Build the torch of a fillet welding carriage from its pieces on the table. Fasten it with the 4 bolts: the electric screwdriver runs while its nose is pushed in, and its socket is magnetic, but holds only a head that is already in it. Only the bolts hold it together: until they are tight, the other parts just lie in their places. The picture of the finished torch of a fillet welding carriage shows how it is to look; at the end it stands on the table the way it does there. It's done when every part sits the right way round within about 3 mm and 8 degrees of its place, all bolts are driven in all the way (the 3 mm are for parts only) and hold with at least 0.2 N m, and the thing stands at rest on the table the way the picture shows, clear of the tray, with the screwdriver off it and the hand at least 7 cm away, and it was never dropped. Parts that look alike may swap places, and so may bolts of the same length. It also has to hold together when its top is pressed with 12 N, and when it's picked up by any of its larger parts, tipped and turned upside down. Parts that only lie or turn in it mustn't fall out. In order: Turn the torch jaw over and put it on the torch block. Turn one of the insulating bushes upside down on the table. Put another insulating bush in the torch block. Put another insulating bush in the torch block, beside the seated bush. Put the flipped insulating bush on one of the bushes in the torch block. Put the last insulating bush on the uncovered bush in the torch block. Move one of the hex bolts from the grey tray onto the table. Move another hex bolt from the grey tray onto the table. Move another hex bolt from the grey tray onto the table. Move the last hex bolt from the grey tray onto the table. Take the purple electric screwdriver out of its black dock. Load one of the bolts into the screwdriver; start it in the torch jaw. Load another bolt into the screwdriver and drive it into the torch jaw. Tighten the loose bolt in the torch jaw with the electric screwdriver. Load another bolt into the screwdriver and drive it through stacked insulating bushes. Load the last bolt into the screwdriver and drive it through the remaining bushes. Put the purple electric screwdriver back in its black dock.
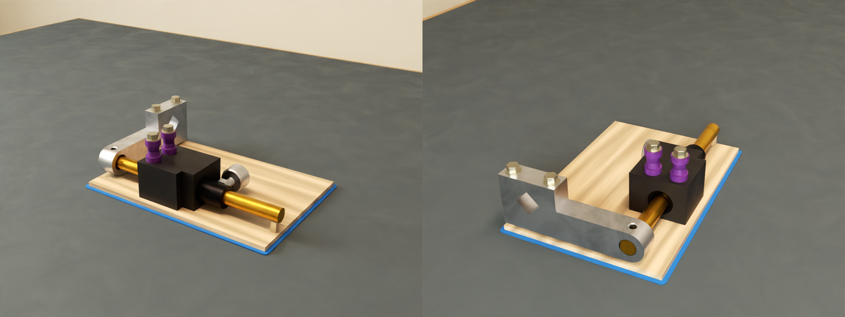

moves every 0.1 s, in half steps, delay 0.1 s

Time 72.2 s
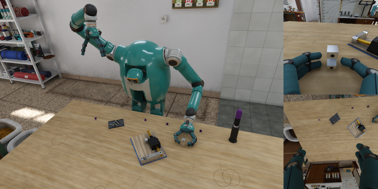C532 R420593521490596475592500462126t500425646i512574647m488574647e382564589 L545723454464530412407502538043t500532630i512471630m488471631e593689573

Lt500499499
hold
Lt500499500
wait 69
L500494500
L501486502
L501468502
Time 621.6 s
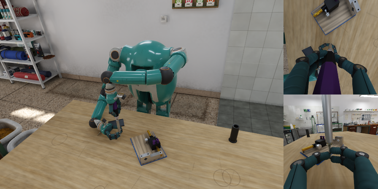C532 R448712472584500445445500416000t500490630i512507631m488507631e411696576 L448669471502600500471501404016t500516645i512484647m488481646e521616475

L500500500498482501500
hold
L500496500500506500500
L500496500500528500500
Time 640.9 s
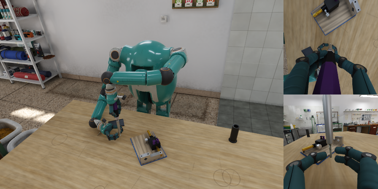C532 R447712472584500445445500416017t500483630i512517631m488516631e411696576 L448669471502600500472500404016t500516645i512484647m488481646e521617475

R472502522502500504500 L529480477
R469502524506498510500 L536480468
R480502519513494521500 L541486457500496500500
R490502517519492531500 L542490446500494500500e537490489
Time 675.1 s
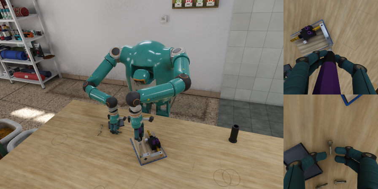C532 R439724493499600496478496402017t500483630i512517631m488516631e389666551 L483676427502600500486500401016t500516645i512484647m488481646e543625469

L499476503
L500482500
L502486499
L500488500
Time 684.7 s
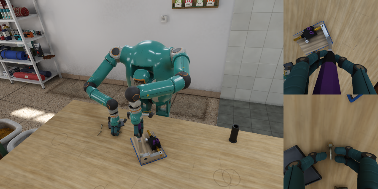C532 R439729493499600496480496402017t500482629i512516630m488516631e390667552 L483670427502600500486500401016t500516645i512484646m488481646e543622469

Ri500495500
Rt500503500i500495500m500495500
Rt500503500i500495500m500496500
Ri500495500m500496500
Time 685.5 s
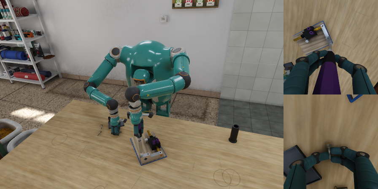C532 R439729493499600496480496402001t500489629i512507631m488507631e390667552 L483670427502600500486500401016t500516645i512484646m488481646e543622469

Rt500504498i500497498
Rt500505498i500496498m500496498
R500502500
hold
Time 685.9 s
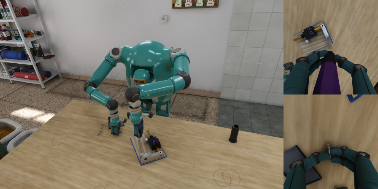C532 R439729493499600496480496402001t500489628i512507630m488507630e390667552 L482670427502600500486500401016t500516645i512484646m488481646e543622469

hold
hold
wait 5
Re524546522
hold
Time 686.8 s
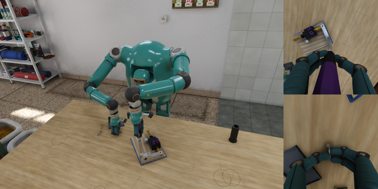C532 R439729493499600496480496402000t500490628i512507630m488507630e393671554 L483670427502600500486500401016t500516645i512484646m488481646e543622469

hold
hold
hold
hold
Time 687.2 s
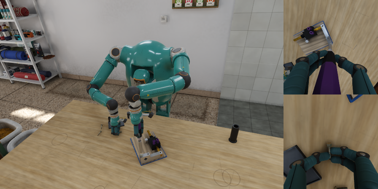C532 R439729493499600496480496402000t500490628i512507630m488507630e394673555 L483670427502600500486500401016t500516645i512484646m488481646e543622469

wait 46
Rm500495498
hold
hold
hold
hold
hold
hold
hold
hold
hold
hold
hold
hold
hold
hold
hold
hold
hold
hold
hold
hold
Ri500497499m500495497
hold
hold
hold
Ri500496499
hold
hold
hold
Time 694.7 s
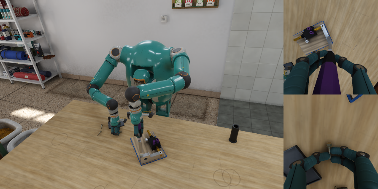C532 R439729493499600496480496402000t500490628i512507630m488507630e394673555 L483670427502600500486500401016t500516645i512484646m488481646e543622469

hold
hold
hold
hold
hold
hold
Ri500496498
hold
hold
hold
hold
Rt500503499
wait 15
R501498502 L499498503
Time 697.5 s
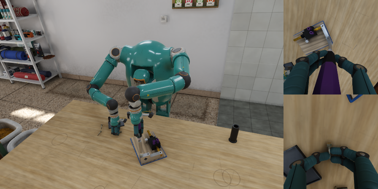C532 R439729493499600496480496402000t500490629i512507630m488506630e394673555 L483670427502600500486500401016t500516645i512484646m488481646e543622469

R501490502 L495496509500502500500
R499480498499500498500m500496498 L486490519
R498472496497502493500t500504498 L473482535500506500500
R501472493495504483500 L460478551500510500500
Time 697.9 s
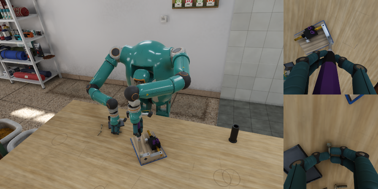C532 R439726493500600496480496402000t500489629i512506630m488506630e393672554 L481669429502600500485500401016t500516645i512484646m488481646e543622469

R503480486494506470500 L451476564500510500500
R505486481491508458500 L447472570500510500500
R505488476488510449500t500504497 L447470570502512499500
R506488474485512443500 L447468570502512499500e464474508
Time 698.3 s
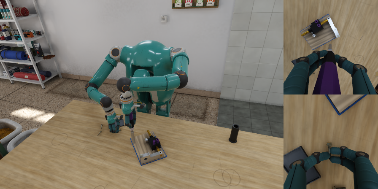C532 R440721490521597491474496403000t500489629i512506630m488506630e390673559 L471664442502600499478500403016t500516645i512484646m488481646e538620469

R506488472482514440500m500497498 L445468572500512500500e465464510
R508488473480514441500 L444468573500512500500
R509488475478512442500 L443470571502510499500e455468516
R509490475476512443500 L447474565503510501500e457462518
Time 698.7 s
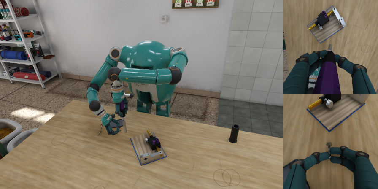C532 R443718484558578476464498407000t500489629i512506630m488506630e391680570 L459657458502600499469500405016t500516645i512484646m488481646e530614472

R509490475474514443500 L454476556501510502500
R511488474473514444500 L467484542500508500500
R513490475473514446500 L480502525
R512492476473512451500 L490514513
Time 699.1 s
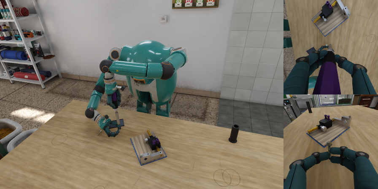C532 R445715477581540458454499411000t500489629i512506630m488506630e400690577 L449653470502600499462500408016t500516645i512484646m488481646e521609475

R511494478476510458500 L498516505
R508494484483508468500 L499512503
R507496491488506481500
R505498496494504490500 L500500500
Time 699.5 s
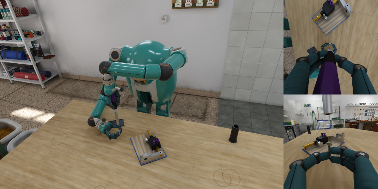C532 R447712472584503447447500415000t500489629i512506630m488506630e414697575 L448656472502600500462500408016t500516645i512484646m488481646e520611476

hold
hold
hold
Rt500505497 L500498500500502500500
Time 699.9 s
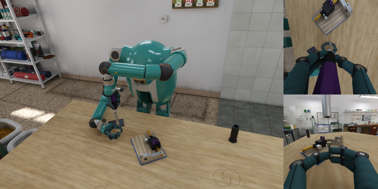C532 R448712472584499446446500416000t500489629i512506630m488506630e414697575 L448656472502600500462500408016t500516645i512484646m488481646e520611476

Ri500498499m500497499
hold
hold
Rt500504497
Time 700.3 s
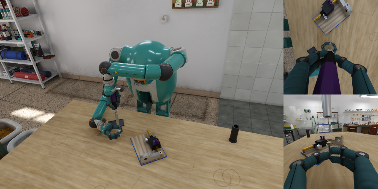C532 R448712472584500446446500416000t500490629i512506630m488506630e414697575 L448656472502600499461500408016t500516645i512484646m488481646e520611476

Rt500505497i500496498m500496498
Rt500509494i500493496m500493496
Rt500510493i500492495m500492495
Rt500511492i500491495m500491495
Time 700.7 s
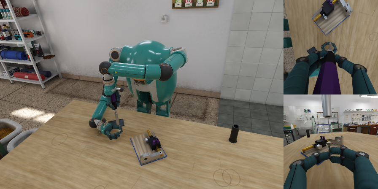C532 R448712472584500446446500416000t500490629i512506630m488506630e414697575 L448656472502600499461500408016t500516645i512484646m488481646e520611476

hold
hold
hold
hold
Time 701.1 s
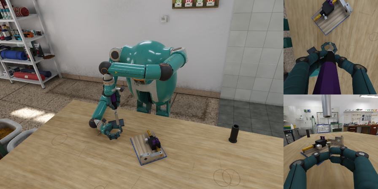C532 R448712472584500446446500416000t500490629i512506630m488506630e414697575 L448656472502600499461500408016t500516645i512484646m488481646e520611476

hold
hold
hold
hold
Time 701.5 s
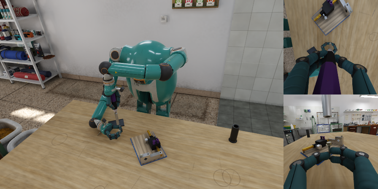C532 R448712472584500446446500416000t500490629i512506630m488506630e414697575 L448656472502600499461500408016t500516645i512484646m488481646e520611476

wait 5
Rt500511493
hold
hold
hold
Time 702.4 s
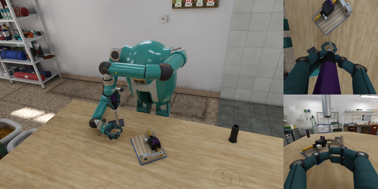C532 R448712472584500446446500416000t500490629i512506630m488506630e414697575 L448656472502600499461500408016t500516645i512484646m488481646e520611476

hold
hold
hold
hold
hold
hold
hold
hold
hold
hold
hold
hold
hold
hold
Rt500511492
hold
hold
hold
hold
hold
hold
hold
hold
Ri500492496
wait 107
L500500500500498500500
L500502500500486500500
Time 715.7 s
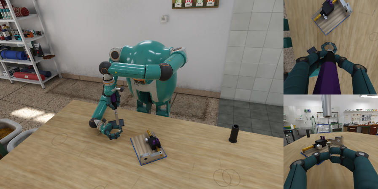C532 R448712472584500446446500416000t500490629i512506631m488506630e414697575 L448656472502600499461500408016t500516645i512484646m488481646e520611476

L500504500500474500500
L502508499500468500500
L502514499500466500500
L503520501500466500500e507506497
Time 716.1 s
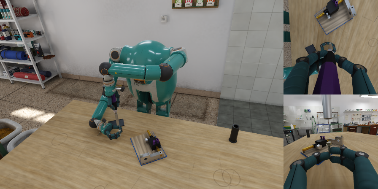C532 R448712472584500446446500416000t500490629i512506631m488506630e414697575 L448657472502600500477500403016t500516645i512484646m488481646e520611475

L503524501500468500500
L503524501500468500500
L503526501500468500500
L501524502500480500500
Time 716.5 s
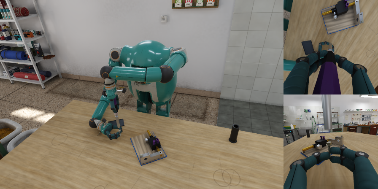C532 R448712472584500446446500416000t500490629i512506631m488506630e414697575 L448662472502600500502500400016t500516645i512484646m488481646e521614475

L500518500
L500510500
L500506500
hold
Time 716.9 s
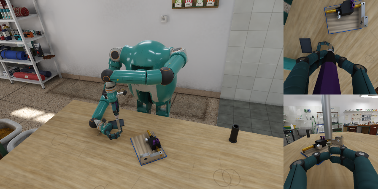C532 R448712472584500446446500416000t500490629i512506631m488506630e414697575 L448667472502600500511500401016t500516645i512484646m488481646e521617474

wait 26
Rm500492496
hold
Rt500512491
hold
hold
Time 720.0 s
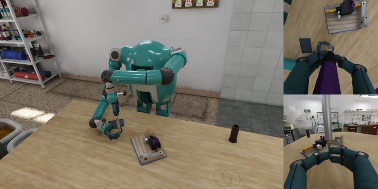C532 R448712472584500446446500416000t500490629i512506631m488506631e414697575 L448667472502600500511500401016t500516645i512484646m488481646e521617474

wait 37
Rm500491495
hold
hold
hold
hold
hold
hold
hold
hold
hold
hold
hold
hold
hold
hold
hold
hold
hold
hold
hold
hold
hold
hold
hold
hold
hold
hold
hold
L499500503
L497502503
hold
hold
hold
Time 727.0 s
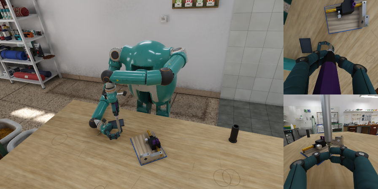C532 R448712472584500446446500416000t500490629i512506631m488506631e414697575 L448668472502600500511500401016t500516645i512484646m488481646e521617475

hold
hold
hold
hold
hold
hold
hold
hold
hold
hold
hold
hold
hold
hold
hold
hold
hold
hold
hold
hold
hold
hold
hold
hold
hold
hold
hold
hold
hold
hold
hold
hold
hold
hold
hold
Li500526488
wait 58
Ri500493496
hold
hold
hold
L500500500
L500502500
L500502500
L500502500
hold
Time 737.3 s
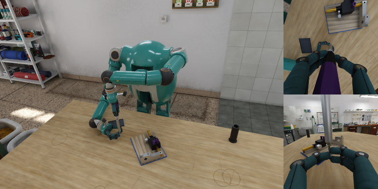C532 R448712472584500446446500416000t500490629i512506631m488506631e414697575 L448668472502600500511500401016t500516645i512484646m488481646e521617475

L500502500
hold
L500498500
hold
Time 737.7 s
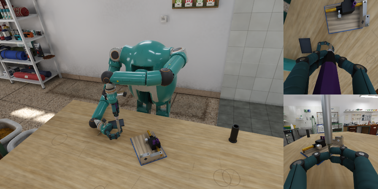C532 R448712472584500446446500416000t500490629i512506631m488506631e414697575 L448669472502600500511500401016t500516645i512484646m488481646e521618475

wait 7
L500500500
L500502500500496500500
L500502500500486500500
L502498499500482500500
hold
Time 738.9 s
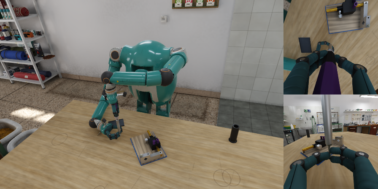C532 R448712472584500446446500416000t500490629i512506631m488506631e414697575 L448670472502600501517500402016t500516645i512484646m488481646e521618475

L500496500500504500500
L498496501500526500500
L498496501500536500500
L500496500500522500500
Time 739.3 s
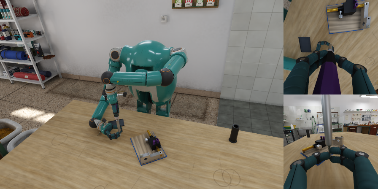C532 R448711472584500446446500416000t500490629i512506631m488506631e414697575 L448669472502600501507500400016t500516645i512484647m488481646e521618475

L500496500500502500500
L503496501500488500500
L503496501500482500500
hold
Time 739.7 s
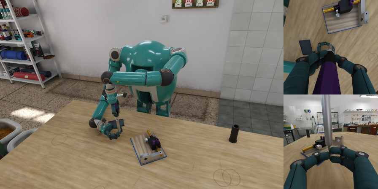C532 R448711472584500446446500416000t500490629i512506631m488506631e414697575 L448669472502600500508500400016t500516645i512484647m488481646e521618474

hold
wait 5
L500498500
L498500501
hold
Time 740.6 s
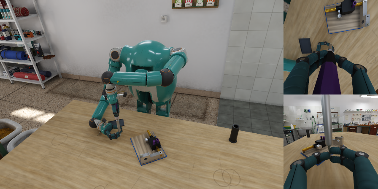C532 R448711472584500446446500416000t500490629i512506631m488506631e414697575 L448670472502600501510500401016t500516645i512484647m488481646e521618474

L500498500
hold
hold
hold
hold
hold
hold
hold
hold
hold
hold
hold
hold
Rm500491494
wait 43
Rt500509494i500495498m500493496
Rt500503498i500498499m500497499
Rt500499500i500501500m500501500
Rt500498500i500502500m500502500
Rt500496500i500504500m500504500
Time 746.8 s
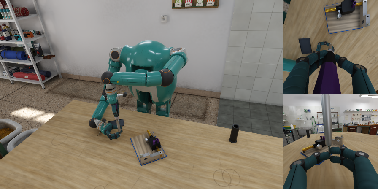C532 R448712472584500446446500416000t500490630i512506631m488506631e414697575 L448670472502600501510500401016t500516645i512484647m488481646e521618474

Rt500494500i500507500m500507500
Rt500494500i500509500m500509500
hold
hold
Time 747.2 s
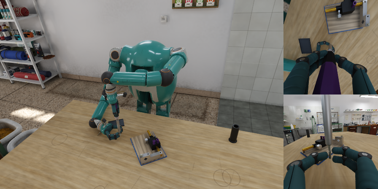C532 R448712472584500446446500416011t500484629i512512631m488512631e414697575 L448670472502600501510500401016t500516645i512484647m488481646e521618475

hold
hold
hold
hold
hold
hold
Li500526487
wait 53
Lt500472485
hold
hold
hold
hold
hold
hold
hold
hold
hold
hold
hold
hold
hold
hold
hold
hold
hold
hold
hold
hold
hold
hold
hold
hold
hold
hold
hold
hold
hold
hold
hold
hold
hold
hold
hold
hold
hold
hold
hold
hold
hold
hold
R496500502 L504496498
R490500506 L508492494
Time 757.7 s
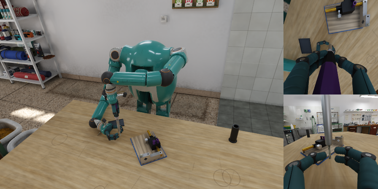C532 R448712472584500446446500416017t500482629i512516631m488516631e414697575 L448670472502600501510500401016t500516645i512484646m488481646e521618474

R480500515 L518488486
R468500522502496504500 L528484480
R465500521504490509500 L536482472500498500500
R469500515508482514500 L539486464
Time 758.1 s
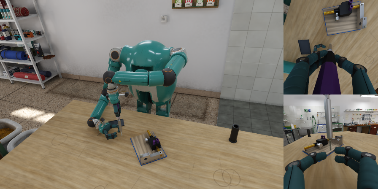C532 R442712476585502447447500415017t500482629i512516631m488516631e410696577 L453667469502600501511500401016t500516645i512484646m488481646e527617472

R472502511512474523500 L546490455
R470502510514466533500 L555492445e551490488
R470502510513460538500 L561492438
R468504511510456541500 L562490435500498500500
